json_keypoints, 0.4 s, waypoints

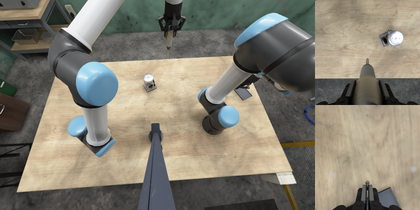R 328 -652 74, -6 26 -96, 99 -7 -8, 2. L 492 -111 413, 1 1 -100, 0 100 1, 37. Camera -103 -4 839, 38 -2 -92, -6 -100 0
{"right": {"points": [335.1, -682.9, 189.5, 317.3, -650.9, 74.6, 339.0, -652.4, 72.9]}, "left": {"points": [490.6, -111.7, 532.6, 492.1, -82.4, 412.8, 492.1, -139.6, 412.5]}}

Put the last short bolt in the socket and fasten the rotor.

{"right": {"points": [393.7, -576.4, 203.3, 365.9, -511.2, 106.0, 385.7, -509.4, 103.6]}, "left": {"points": [490.5, -111.3, 533.7, 492.1, -86.9, 413.8, 492.1, -134.7, 413.6]}}
